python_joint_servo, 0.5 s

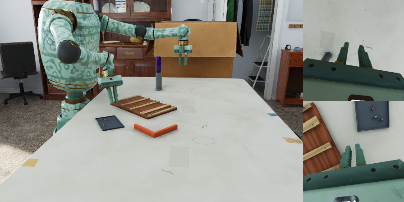R joints 61 60 -95 136 73 -118 -5, 329 -291 62, 24 -32 -92, -80 -60 0, 12. L joints 79 19 -48 38 90 -116 -56, 650 298 152, 0 0 -100, 97 -26 0, 26. Torso joints 316. Base. Camera 682 -1514 458, -13 94 -30, 99 13 -1
right.servo_j([1.068, 1.049, -1.652, 2.379, 1.280, -2.055, -0.096])
right.gripper.move(0.012)
left.servo_j([1.372, 0.335, -0.837, 0.656, 1.566, -2.033, -0.986])
left.gripper.move(0.026)
torso.move(0.316)
base.move(0.000, 0.000, 0.000)

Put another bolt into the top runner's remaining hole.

right.servo_j([1.186, 0.922, -1.829, 2.204, 1.688, -2.567, 0.695])
left.servo_j([1.373, 0.331, -0.838, 0.645, 1.561, -2.025, -0.995])
torso.move(0.317)
